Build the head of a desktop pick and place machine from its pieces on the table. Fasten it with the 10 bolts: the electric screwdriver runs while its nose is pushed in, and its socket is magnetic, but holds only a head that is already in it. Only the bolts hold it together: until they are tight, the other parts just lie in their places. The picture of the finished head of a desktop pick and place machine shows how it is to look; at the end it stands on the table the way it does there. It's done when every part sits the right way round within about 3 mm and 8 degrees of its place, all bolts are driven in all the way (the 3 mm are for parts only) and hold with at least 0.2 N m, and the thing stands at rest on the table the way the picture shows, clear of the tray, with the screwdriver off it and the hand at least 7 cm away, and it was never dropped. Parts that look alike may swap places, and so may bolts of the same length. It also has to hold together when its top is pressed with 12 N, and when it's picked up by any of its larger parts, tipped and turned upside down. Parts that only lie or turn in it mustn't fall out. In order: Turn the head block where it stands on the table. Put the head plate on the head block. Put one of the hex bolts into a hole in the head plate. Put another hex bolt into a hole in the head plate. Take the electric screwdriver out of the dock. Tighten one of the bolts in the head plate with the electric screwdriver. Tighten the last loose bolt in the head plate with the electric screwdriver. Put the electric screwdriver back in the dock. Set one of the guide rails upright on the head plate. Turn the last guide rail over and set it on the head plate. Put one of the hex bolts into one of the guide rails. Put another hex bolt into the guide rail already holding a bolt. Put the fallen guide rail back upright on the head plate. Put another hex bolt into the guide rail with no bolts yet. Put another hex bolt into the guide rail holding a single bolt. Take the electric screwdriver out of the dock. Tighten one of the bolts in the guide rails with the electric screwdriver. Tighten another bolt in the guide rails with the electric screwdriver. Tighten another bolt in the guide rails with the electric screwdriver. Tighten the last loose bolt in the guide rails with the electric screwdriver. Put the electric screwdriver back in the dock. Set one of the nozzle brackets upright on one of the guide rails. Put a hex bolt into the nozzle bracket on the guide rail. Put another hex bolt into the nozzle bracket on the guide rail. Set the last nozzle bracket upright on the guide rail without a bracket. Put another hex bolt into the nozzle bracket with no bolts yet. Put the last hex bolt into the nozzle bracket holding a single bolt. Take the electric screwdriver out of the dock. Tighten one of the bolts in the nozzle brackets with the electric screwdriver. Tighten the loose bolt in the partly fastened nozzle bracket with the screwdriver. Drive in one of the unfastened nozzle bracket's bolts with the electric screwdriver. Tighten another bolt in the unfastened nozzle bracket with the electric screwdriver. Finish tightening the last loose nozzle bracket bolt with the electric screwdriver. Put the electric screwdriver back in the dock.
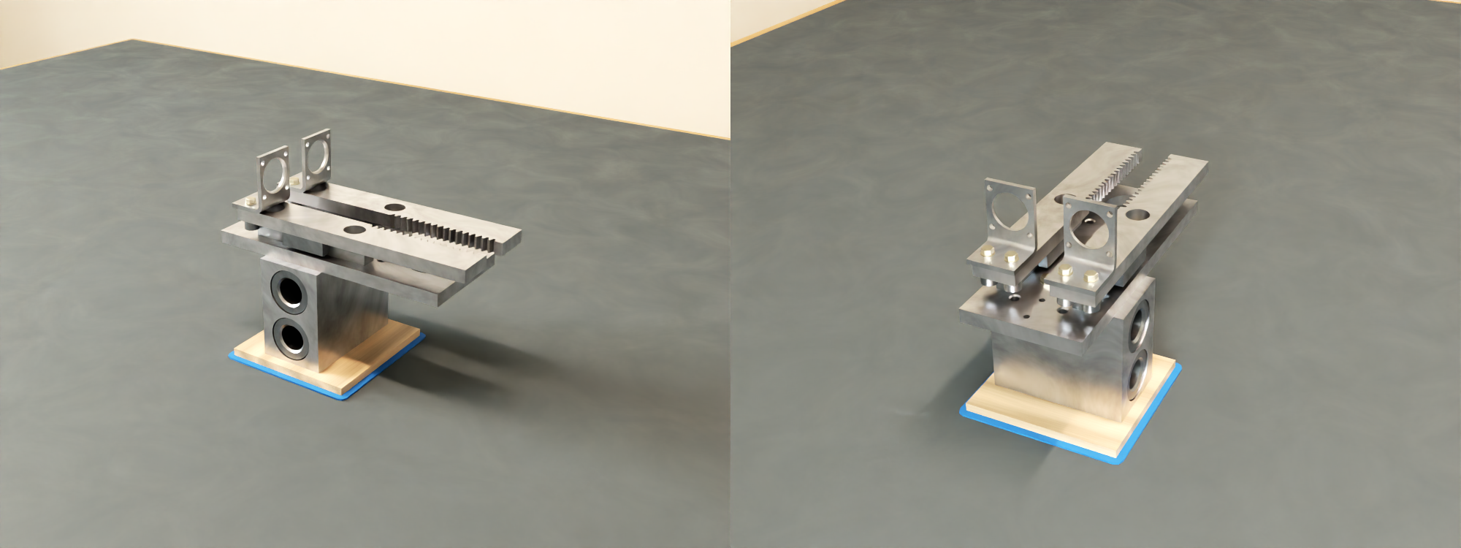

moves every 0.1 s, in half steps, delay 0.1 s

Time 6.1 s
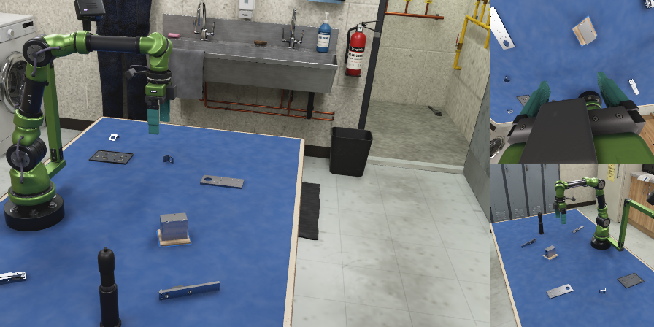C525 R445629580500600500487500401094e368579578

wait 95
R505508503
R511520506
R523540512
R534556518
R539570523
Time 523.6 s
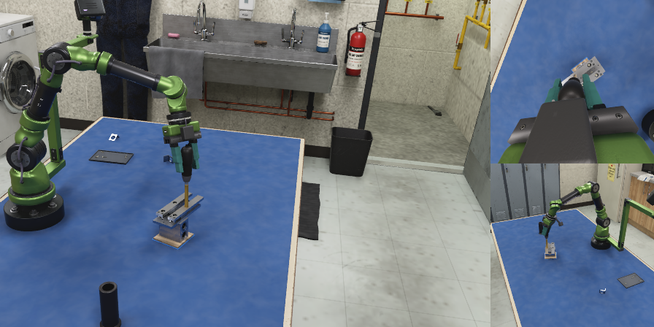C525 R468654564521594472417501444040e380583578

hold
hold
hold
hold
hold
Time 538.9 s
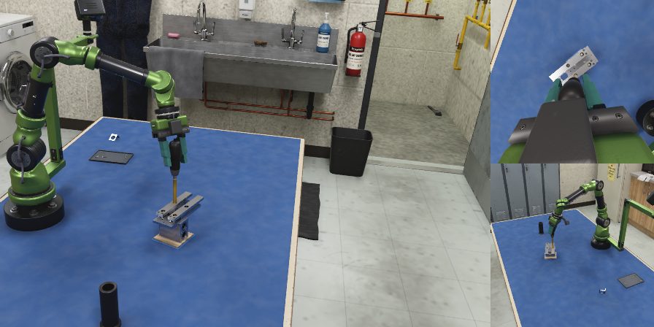C525 R459653569520594472417501444040e372580579

hold
hold
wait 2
R500502500
R500496500
R500496500
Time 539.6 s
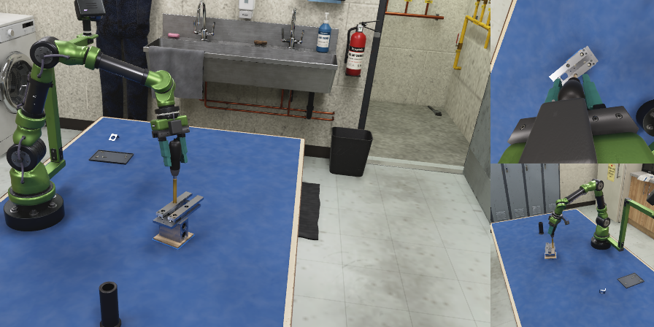C525 R459652569520594472417501444040e372580579

R500496500
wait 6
R500498500
hold
hold
R500500498
R500502498
R500502498
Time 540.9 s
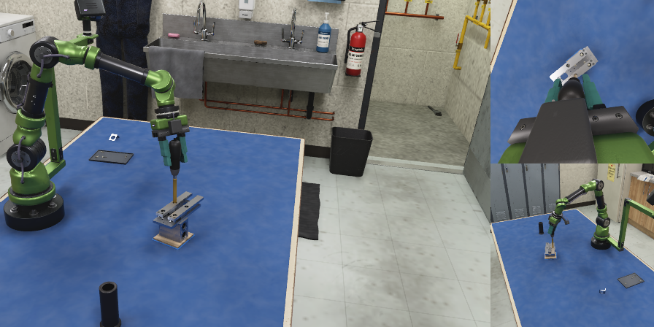C525 R459652569520594472417501444040e372580579

hold
R500500498
R500502500
hold
hold
R500500500
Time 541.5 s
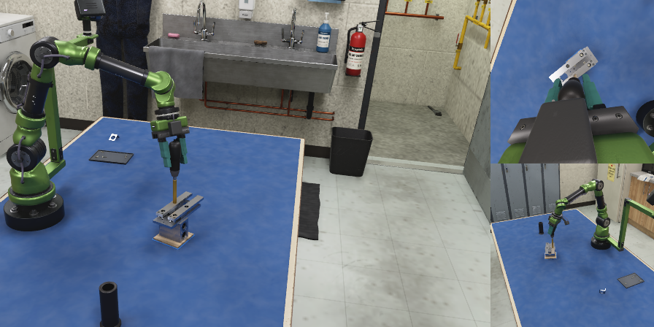C525 R459653569520594472417501444040e372580579

hold
hold
hold
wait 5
R500500500500490500500
R500500502500478500500
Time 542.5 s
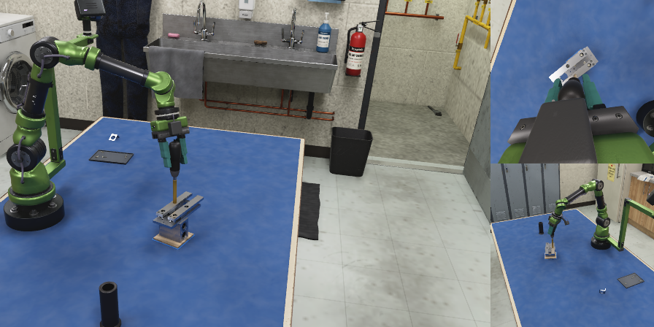C525 R459653569521594473419501441040e371580579

R500502502498472500500
R500502502498470500500
R500502502500470500500
R500502502500472500500
R500502502500472500500
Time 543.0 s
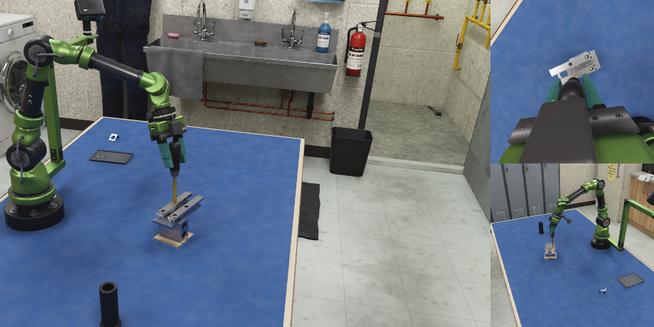C525 R459653569528594479438501422040e368579578

R500502502500472500500
R500502500500472500500
R502502500500472500500
R502502502498472500500
R500500502498472500500
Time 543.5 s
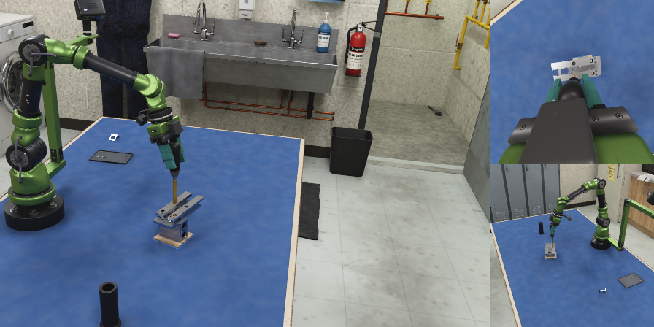C525 R459654570532594487461501408040e366578577

R500496502500472500500
R500496502500472500500
R500498502500472500500
R498498500500472500500
R498498500500472500500
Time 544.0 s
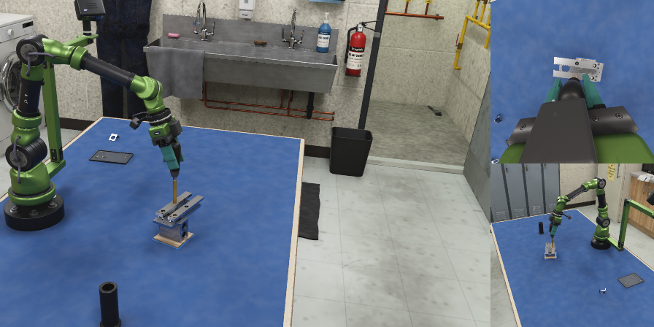C525 R459653570535594496487501401040e365578576

R500498502500472500500
R500500500500482500500
hold
R500500500
hold
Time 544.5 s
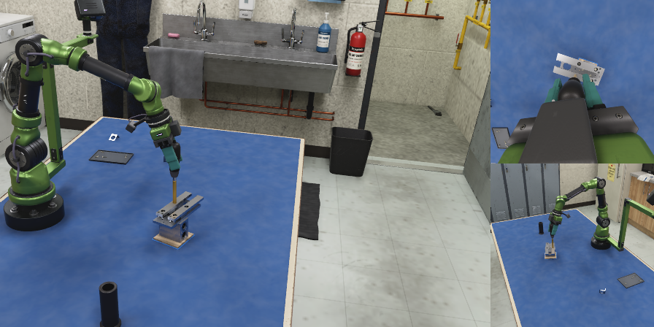C525 R459654570535594501500501400040e365578576

hold
hold
hold
hold
hold
